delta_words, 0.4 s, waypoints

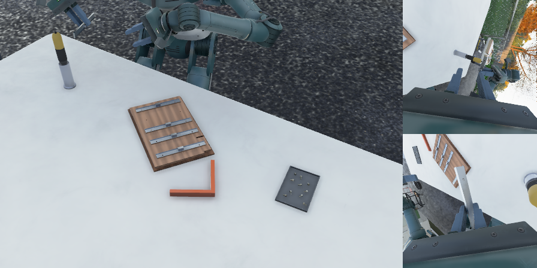R -398 660 1253, 56 82 -16, -81 57 12, 17. L -209 634 1118, -85 47 25, -44 -88 15, 34. Base. Camera 1692, 0 68 73, 100 -1 0

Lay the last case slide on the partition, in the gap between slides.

R right 79 up 2 near 53 tipnear 1 cw 5 tipright 16 close 5 L left 24 down 7 away 5 tipaway 2 tipleft 2
